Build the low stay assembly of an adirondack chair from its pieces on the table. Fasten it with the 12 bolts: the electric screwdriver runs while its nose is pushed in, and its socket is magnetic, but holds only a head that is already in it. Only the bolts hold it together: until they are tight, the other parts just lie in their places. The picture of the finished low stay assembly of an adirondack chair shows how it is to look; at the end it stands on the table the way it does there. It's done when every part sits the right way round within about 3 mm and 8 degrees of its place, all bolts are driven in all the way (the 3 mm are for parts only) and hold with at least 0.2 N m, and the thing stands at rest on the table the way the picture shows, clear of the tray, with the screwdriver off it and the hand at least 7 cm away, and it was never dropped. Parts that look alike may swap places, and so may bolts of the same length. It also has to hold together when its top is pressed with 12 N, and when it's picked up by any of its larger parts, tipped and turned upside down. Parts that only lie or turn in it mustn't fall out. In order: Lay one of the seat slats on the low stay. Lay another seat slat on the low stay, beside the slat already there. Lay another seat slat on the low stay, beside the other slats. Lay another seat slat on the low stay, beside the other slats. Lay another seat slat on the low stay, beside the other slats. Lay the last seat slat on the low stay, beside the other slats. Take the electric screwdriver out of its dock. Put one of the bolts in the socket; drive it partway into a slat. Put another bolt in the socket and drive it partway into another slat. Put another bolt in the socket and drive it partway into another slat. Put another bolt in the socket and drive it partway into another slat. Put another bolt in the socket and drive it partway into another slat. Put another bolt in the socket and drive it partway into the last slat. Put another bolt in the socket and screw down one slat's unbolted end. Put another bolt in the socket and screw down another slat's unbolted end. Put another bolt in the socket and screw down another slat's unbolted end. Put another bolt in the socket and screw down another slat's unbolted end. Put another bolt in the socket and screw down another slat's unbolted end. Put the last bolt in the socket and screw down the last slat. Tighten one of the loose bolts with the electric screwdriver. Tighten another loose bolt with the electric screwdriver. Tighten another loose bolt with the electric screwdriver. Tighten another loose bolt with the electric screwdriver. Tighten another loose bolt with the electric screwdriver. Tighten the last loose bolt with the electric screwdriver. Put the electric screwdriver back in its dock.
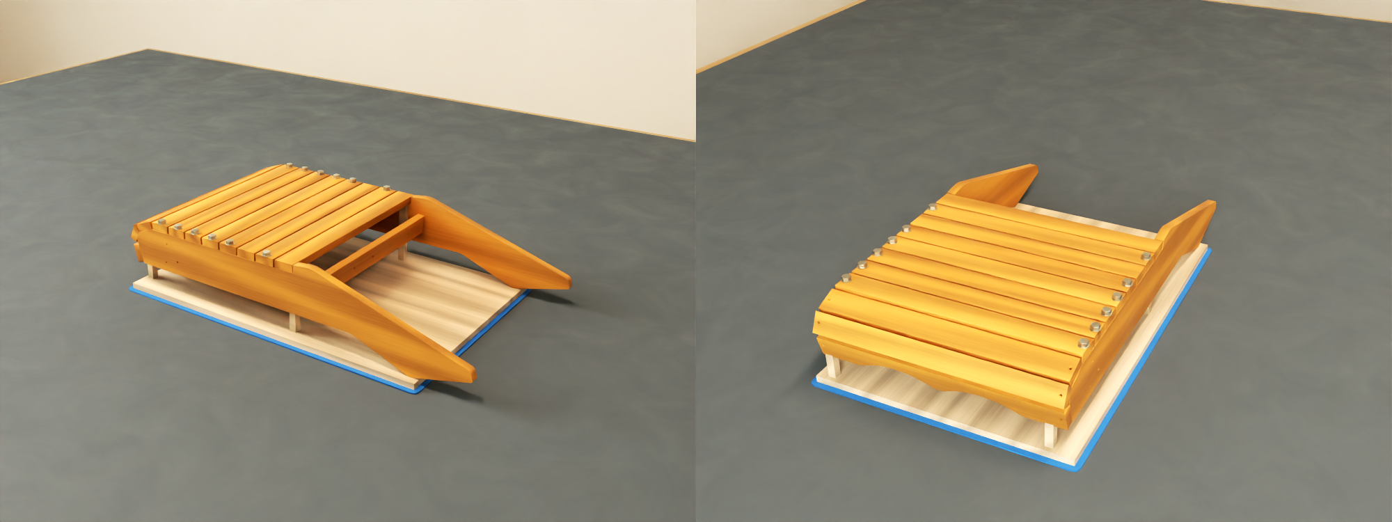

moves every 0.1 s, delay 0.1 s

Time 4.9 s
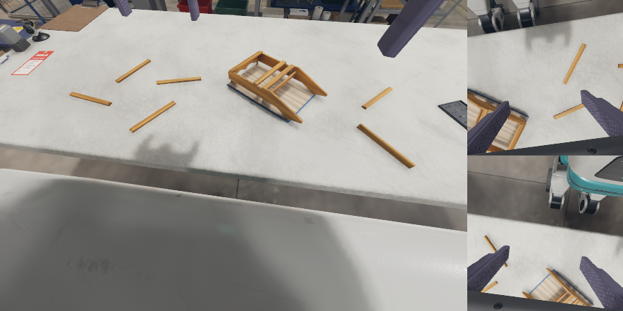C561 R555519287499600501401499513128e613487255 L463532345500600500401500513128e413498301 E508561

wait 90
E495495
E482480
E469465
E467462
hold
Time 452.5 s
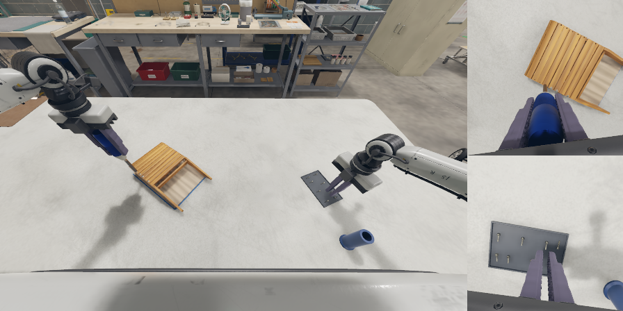C552 R596643316495600498540500409010e630555251 L402602331501600501600499500037e372540262 E500552

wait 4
L501499501
hold
L500499500
L500500500
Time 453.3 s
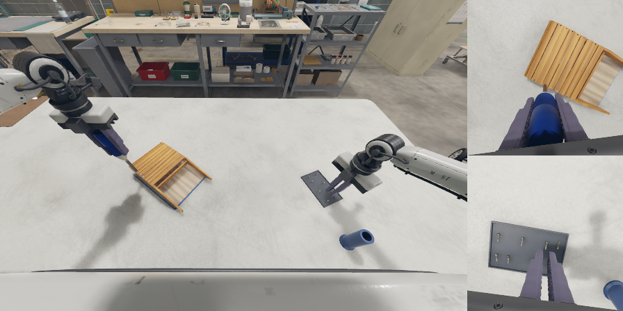C552 R596643316495600498540500409010e630555251 L403602331501600501600499500037e372540262 E500552

L500501500
hold
hold
L500499499
hold
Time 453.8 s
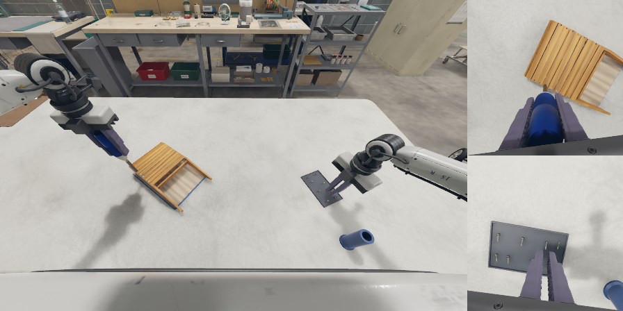C552 R596643316495600498540500409010e630555251 L403603331501600501600499500037e372540262 E500552

hold
L500499500
Le502508501
hold
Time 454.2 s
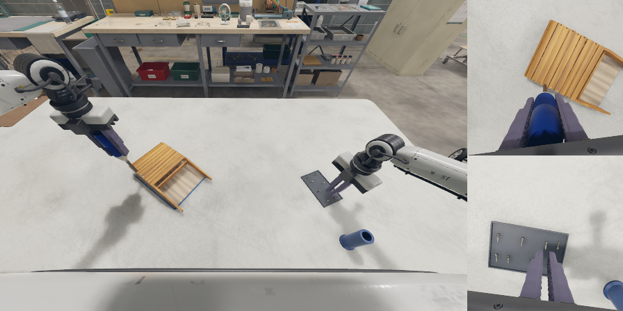C552 R596643316495600498540500409010e630555251 L402603331501600501600499500037e372541262 E500552

hold
hold
hold
hold
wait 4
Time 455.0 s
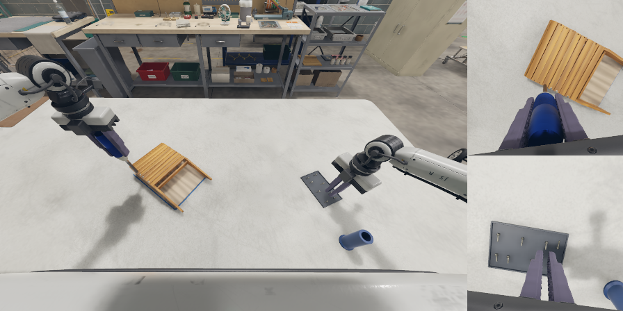C552 R596644316495600498540500409010e630555251 L402604331501600501600499501037e373543262 E500552

hold
hold
hold
hold
hold
hold
hold
hold
hold
hold
hold
hold
hold
L500500500
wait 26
L501500499
L503500498
L504500498
hold
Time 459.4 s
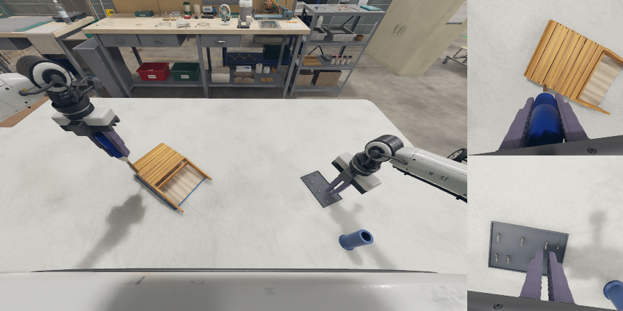C552 R596644316495600498540500409010e630555251 L403604331500600501600500501037e373543262 E500552

L500499500
L497500501
L495500501
hold
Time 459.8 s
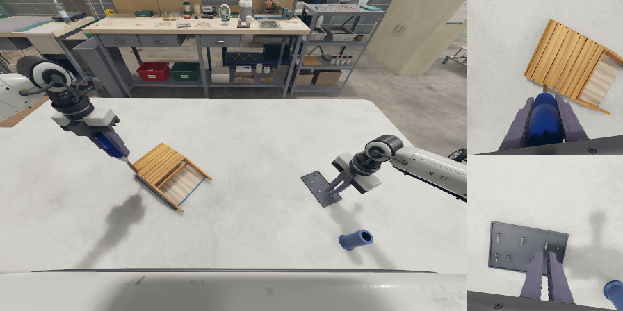C552 R596644316495600498540500409010e630555251 L403604331501600501600499500037e373543262 E500552

L500499501
L504500502
L505500502
hold
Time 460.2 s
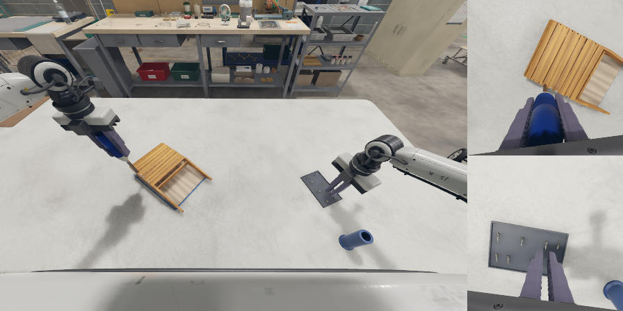C552 R596644316495600498540500409010e630555251 L403604332500600500600500501037e373544262 E500552

L501500500
L499500499
L499499499
L499500499
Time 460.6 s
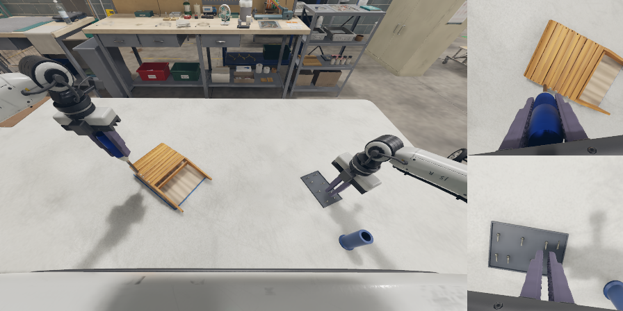C552 R596644316495600498540500409010e630555251 L403604331500600501600500500037e373544262 E500552

hold
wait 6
R500499500 L500498500
hold
R500499500
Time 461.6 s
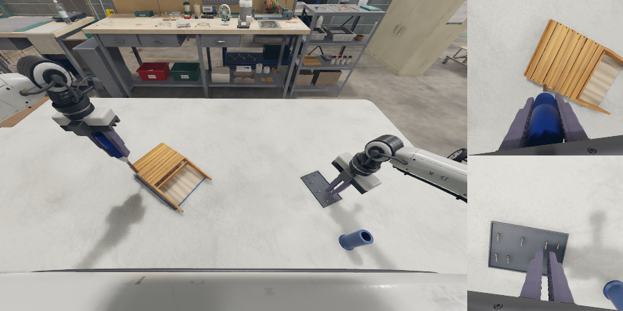C552 R596644316495600498540500409010e630555251 L403604331500600501600500500037e373543262 E500552

hold
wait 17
L500499500
L500502500
L500504500
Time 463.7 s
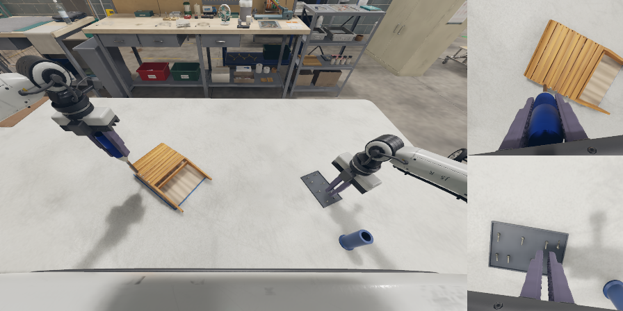C552 R596644316495600498540500409010e630555251 L403604331501600501600499500037e373543262 E500552

L500507500
hold
L500504500
hold
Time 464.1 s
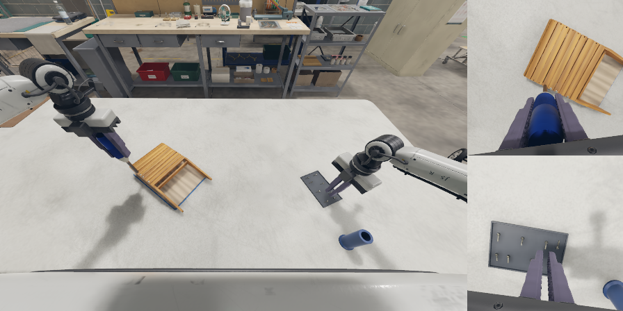C552 R596644316495600498540500409010e630555251 L403605331501600501600499501037e373544262 E500552

hold
hold
hold
hold
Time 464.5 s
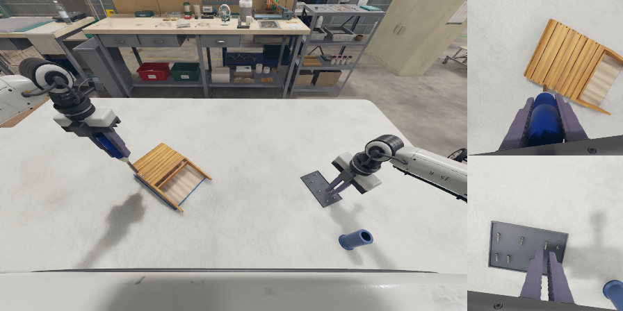C552 R596644316495600498540500409010e630555251 L403605331500600501600500501037e373544262 E500552

hold
hold
Le501507499
hold
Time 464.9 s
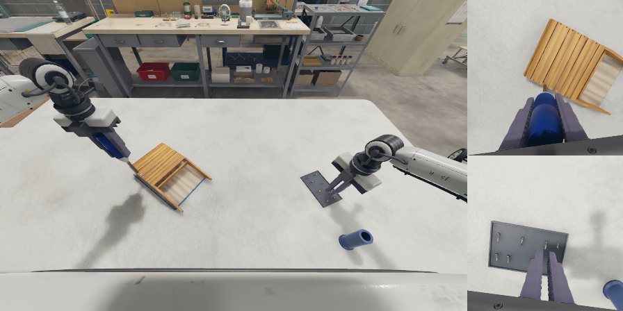C552 R596644316495600498540500409010e630555251 L403605331500600500600500501037e373544262 E500552

hold
hold
hold
hold
